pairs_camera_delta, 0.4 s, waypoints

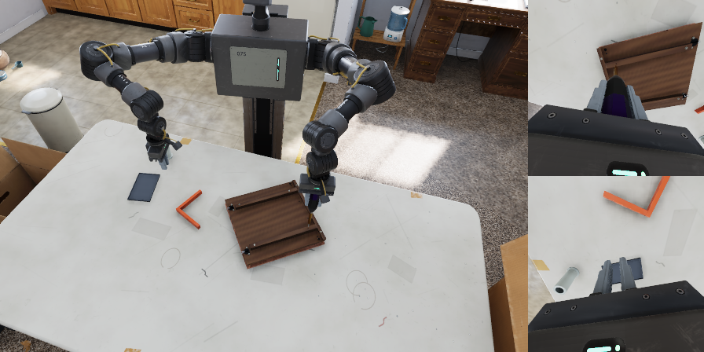R -388 -45 1343, -1 64 77, -12 76 -64, 14. L 168 89 1170, -1 64 76, -99 -9 6, 33. Base. Camera 1166, 1 -65 -76

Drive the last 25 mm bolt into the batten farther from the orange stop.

R: position x=+0 y=+0 z=+0 | L: position x=+0 y=+8 z=+1 rotation rx=-0.2 ry=+0.1 rz=+0.0 grip=-33 | base forward=+0 left=+0 turn_left=+0.0
